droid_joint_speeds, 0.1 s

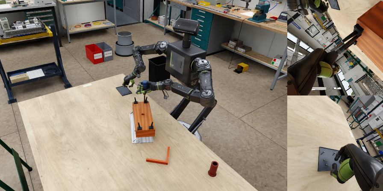R joints 43 63 -69 134 22 -94 98, 387 -277 44, 3 -2 -100, 85 -52 4, 2, tips 18 35 106, 18 59 108, 6 43 74, -10 40 66, -21 39 59. L joints 75 54 -91 131 -3 -41 -9, 506 81 234, 99 1 -13, 1 99 15, 0, tips 16 -43 124, 17 -53 123, 6 -42 79, -10 -38 75, -23 -37 73. Torso joints 370. Base. Camera 1193 1204 1103, -45 -69 -56, -84 54 2

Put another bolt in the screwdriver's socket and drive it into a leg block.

[0.00, 0.00, 0.00, 0.00, 0.00, 0.00, 0.00, 0.98, 0.000, 0.000, 0.000, 0.000, 0.000, 0.000, 0.000, 0.000, 0.000, 0.000, 0.000, 0.000, 0.000, 0.000, 0.000, 0.00, 0.00, 0.00, 0.00, 0.00, 0.00, 0.00, 1.00, 0.000, 0.000, 0.000, 0.000, 0.000, 0.000, 0.000, 0.000, 0.000, 0.000, 0.000, 0.000, 0.000, 0.000, 0.000, 0.000, 0.000, 0.000, 0.00]
